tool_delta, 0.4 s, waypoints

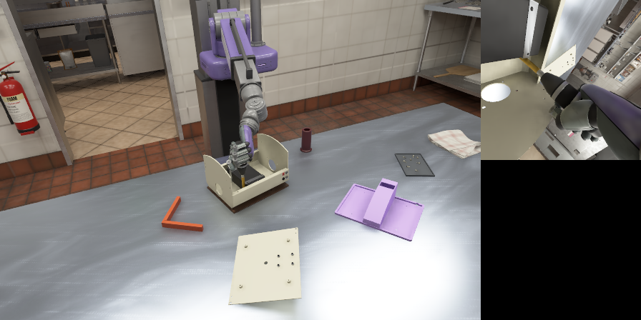R -85 541 841, -85 22 -48, 53 26 -81, 0, tips 37 66 101, 19 31 75, 5 29 74, -8 26 68, -20 28 64. Base. Camera 711, -3 53 84, 100 6 0

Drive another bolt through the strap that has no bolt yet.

R498502499500500500500t497508495i501500477m501500499r500503487l504501496 B500500500
